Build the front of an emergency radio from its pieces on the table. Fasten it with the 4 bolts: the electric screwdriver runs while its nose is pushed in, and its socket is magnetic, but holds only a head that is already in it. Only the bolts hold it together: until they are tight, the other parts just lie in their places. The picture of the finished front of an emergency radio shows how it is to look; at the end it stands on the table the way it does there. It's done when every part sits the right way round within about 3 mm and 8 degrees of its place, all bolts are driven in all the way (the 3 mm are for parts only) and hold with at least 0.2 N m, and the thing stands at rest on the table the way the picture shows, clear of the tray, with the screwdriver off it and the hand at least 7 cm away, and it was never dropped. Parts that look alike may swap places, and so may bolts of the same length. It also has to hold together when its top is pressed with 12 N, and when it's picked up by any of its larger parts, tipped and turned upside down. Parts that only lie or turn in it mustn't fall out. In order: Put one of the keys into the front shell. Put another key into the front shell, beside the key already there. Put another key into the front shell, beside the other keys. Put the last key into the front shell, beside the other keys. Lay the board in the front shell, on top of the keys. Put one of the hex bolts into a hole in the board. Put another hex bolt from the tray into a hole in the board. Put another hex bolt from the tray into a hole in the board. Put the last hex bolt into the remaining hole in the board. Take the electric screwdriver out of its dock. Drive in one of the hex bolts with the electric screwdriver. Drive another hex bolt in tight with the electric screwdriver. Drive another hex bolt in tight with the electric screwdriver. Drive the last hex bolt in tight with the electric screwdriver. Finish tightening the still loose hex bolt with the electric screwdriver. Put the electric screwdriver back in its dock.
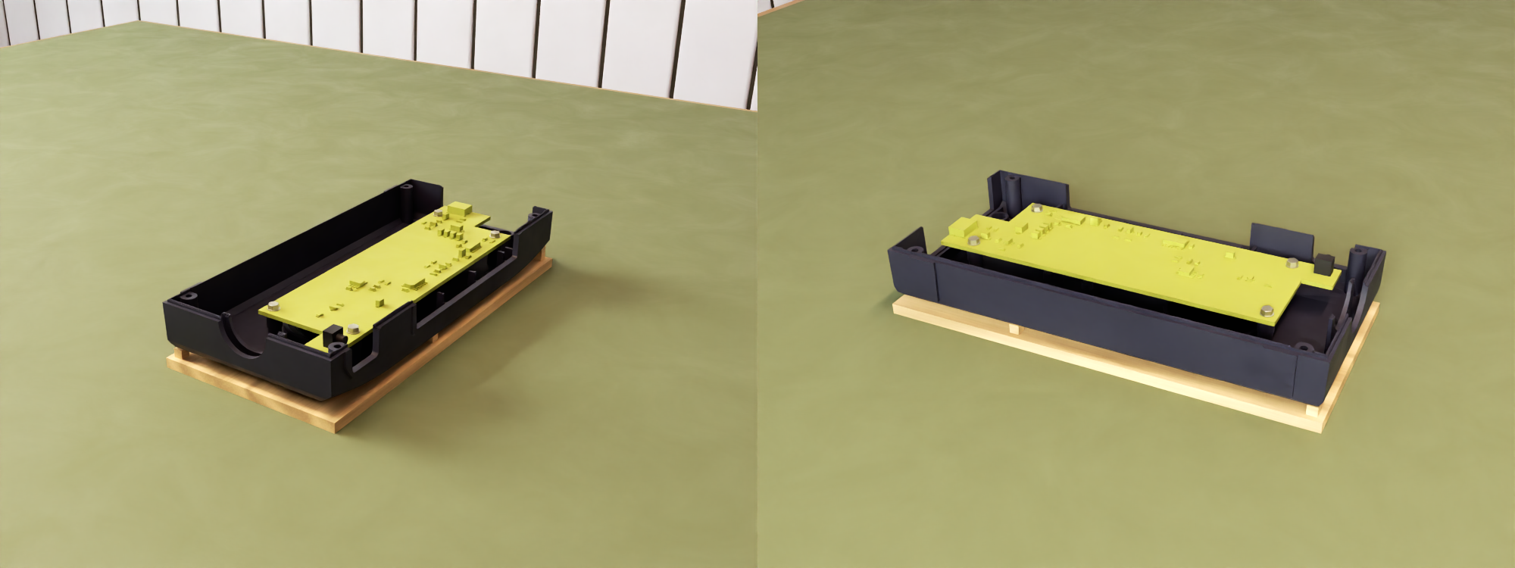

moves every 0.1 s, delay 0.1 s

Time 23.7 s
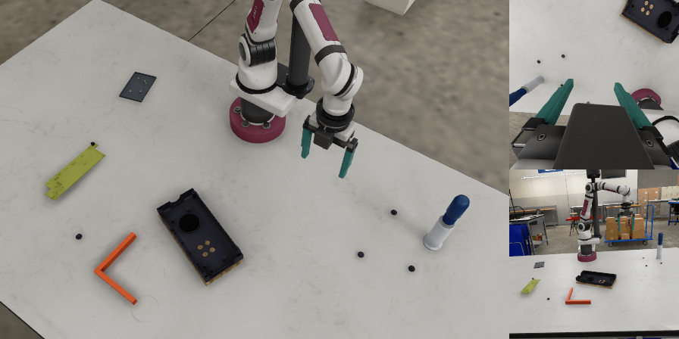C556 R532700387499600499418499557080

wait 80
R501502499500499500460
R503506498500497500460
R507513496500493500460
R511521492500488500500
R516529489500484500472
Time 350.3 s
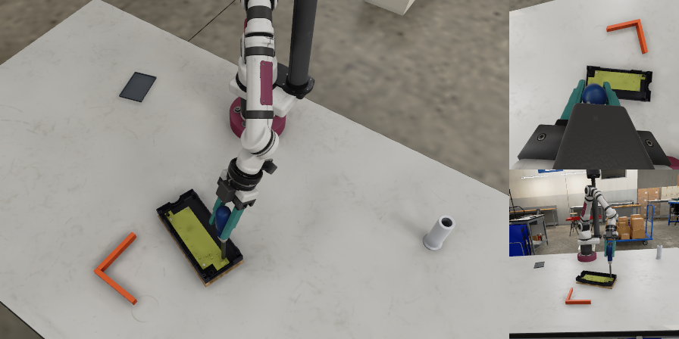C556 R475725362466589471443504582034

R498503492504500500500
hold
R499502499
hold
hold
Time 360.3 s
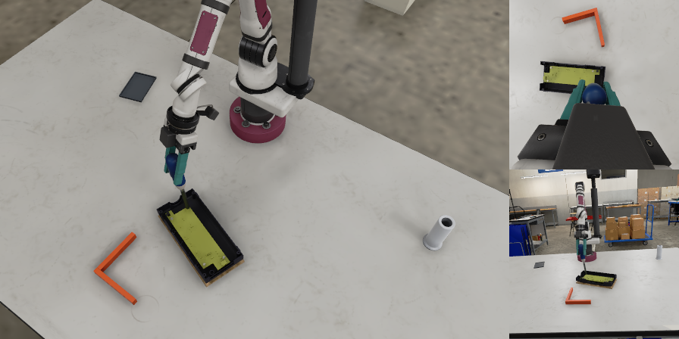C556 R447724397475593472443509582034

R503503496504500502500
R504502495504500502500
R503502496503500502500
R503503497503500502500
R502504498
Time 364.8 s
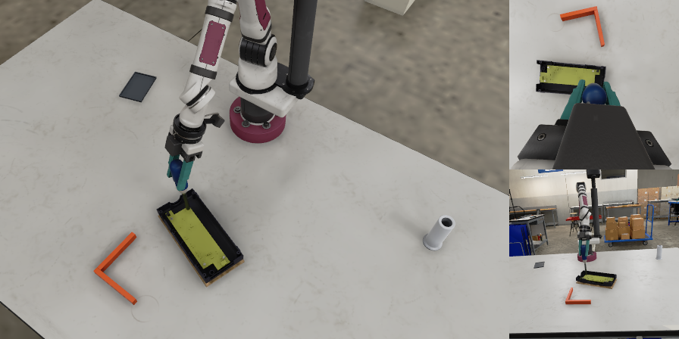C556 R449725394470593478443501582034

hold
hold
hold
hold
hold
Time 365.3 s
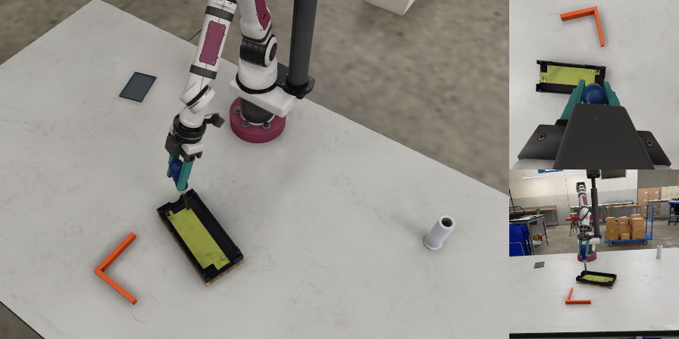C556 R449725394470593478443501582034

hold
R500499500
R499496501
R497498505496500497500
R493499510493500494500
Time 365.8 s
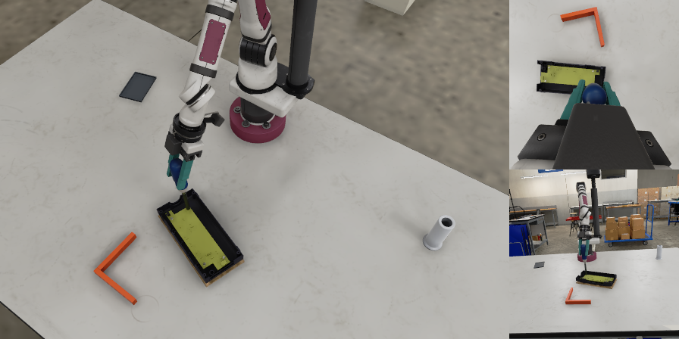C556 R449725394471593477442502582034

R491500514490500492500
R490501516490500492500
R489502516490501492500
R489504516490501492500
R489504515491500493500
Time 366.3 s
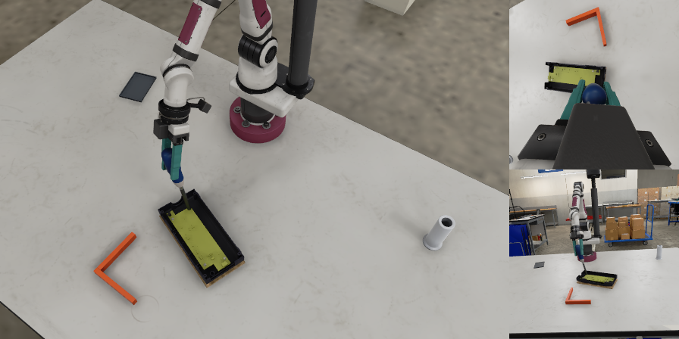C556 R444725401484590460445526579034

R490504513493500494500
R494500508496500497500
R498496503
R502492498502500502500
R504490495504500503500
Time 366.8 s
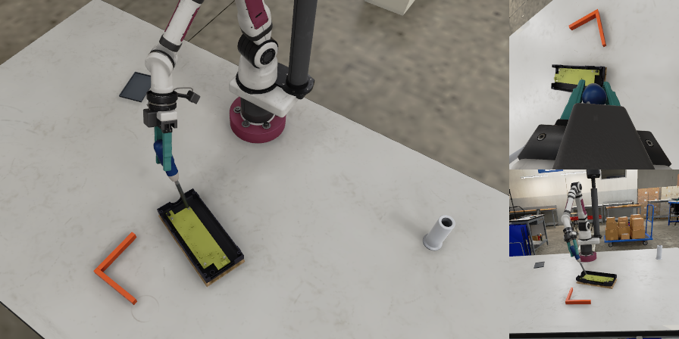C556 R440726407492586449448540576034

R505488492506500504500
R506487489507499503500
R505489484508497502500
R504493479510497502500
R503495471512499506500
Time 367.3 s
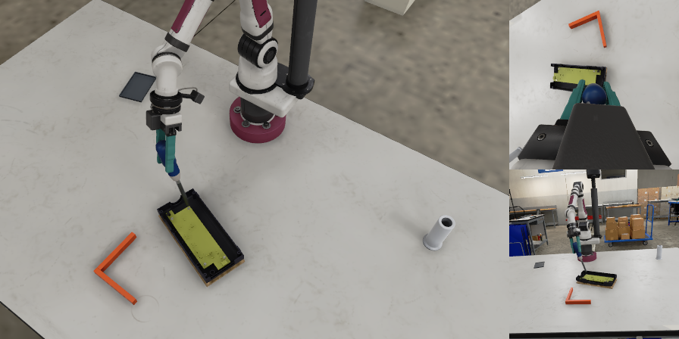C556 R442721401487591460444527579034

R502494466512500510500
R501494471509501511500
R500496480504502510500
R500501489501501506500
R501505496
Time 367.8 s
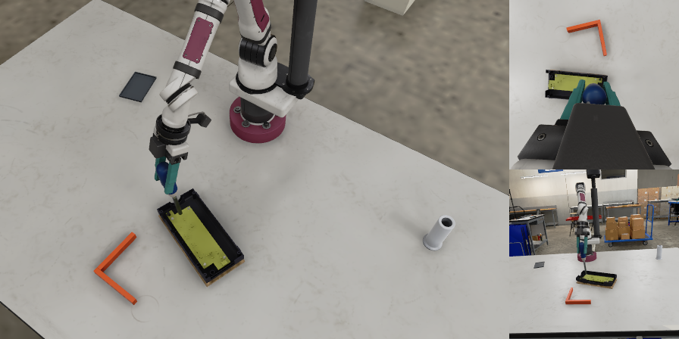C556 R444718386472593478442502582034

R501505500500500500500
hold
hold
R500499500
hold
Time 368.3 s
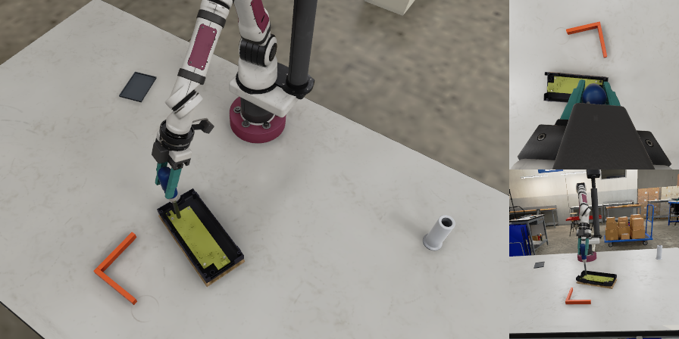C556 R444720385470593478443501582034

hold
hold
hold
hold
hold
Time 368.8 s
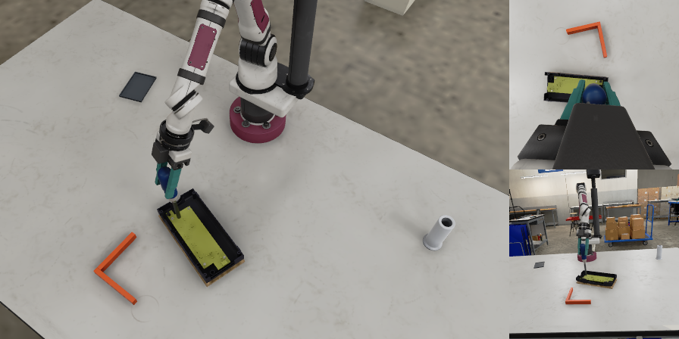C556 R444720385470593478443501582034

hold
hold
hold
hold
hold
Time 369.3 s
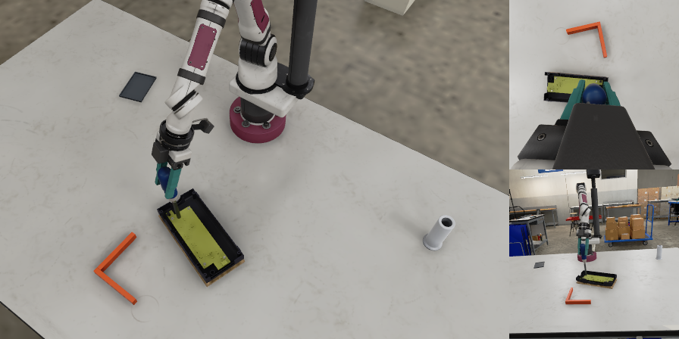C556 R444720385470593478443501582034

hold
hold
hold
hold
hold
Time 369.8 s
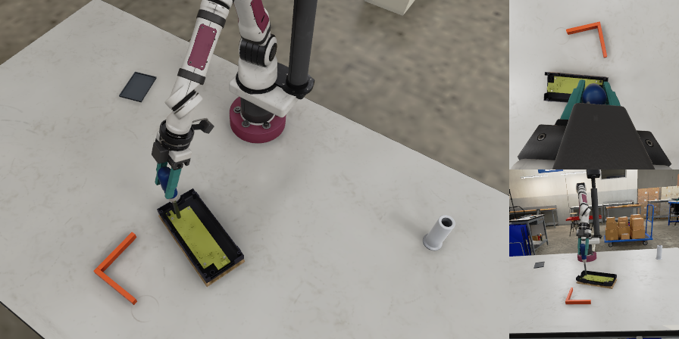C556 R444720385470593478443501582034

hold
hold
hold
hold
hold
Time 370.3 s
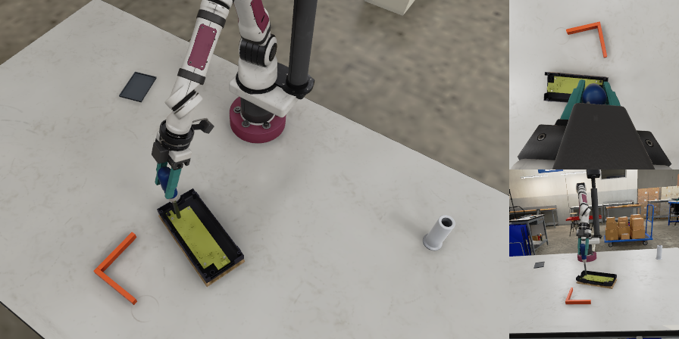C556 R444720385470593478443501582034

hold
hold
hold
hold
hold
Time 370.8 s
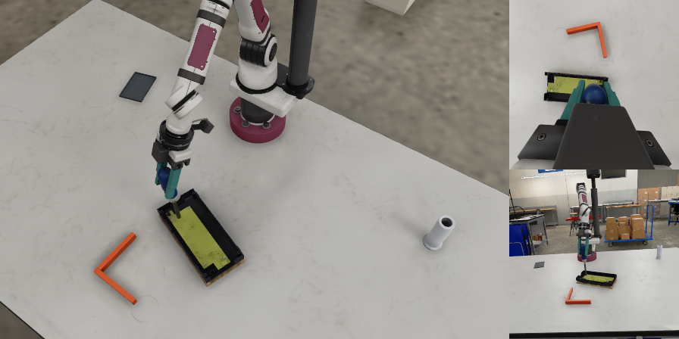C556 R444720385470593478443501582034

hold
R497500500
R491503501
R486505502500500501500
R489503502
hold
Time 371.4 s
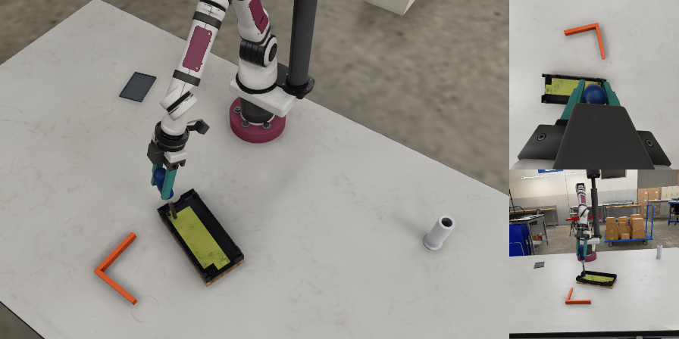C556 R440721386470593478443501582034

hold
hold
hold
hold
R500501500
R500503500
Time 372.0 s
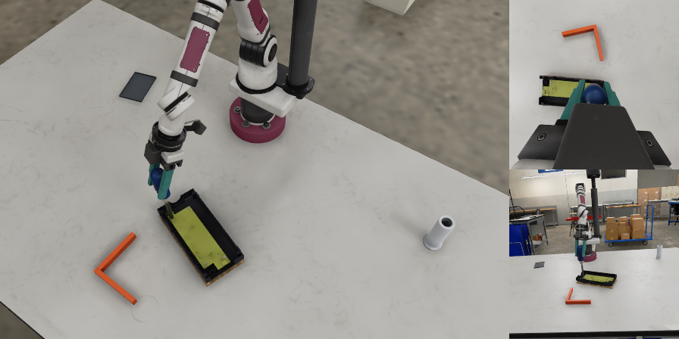C556 R439722386470593478443500582034

R501503500
R501503500
R500504500
R500504500
hold
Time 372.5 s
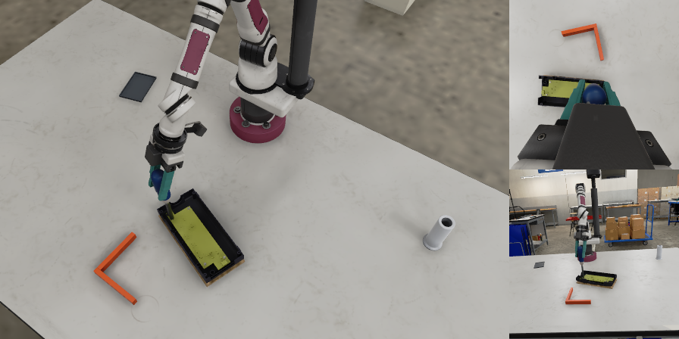C556 R439723386470593478443500582034

R500504501
hold
R500504501
R501505501
hold
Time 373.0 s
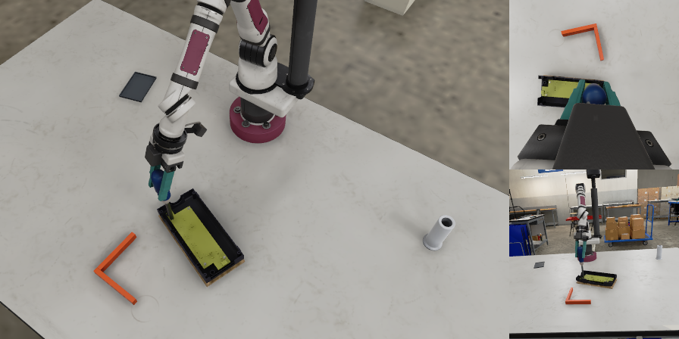C556 R439724386469593478442501582034

R500505500
R500505500
R500505500
hold
R500505500
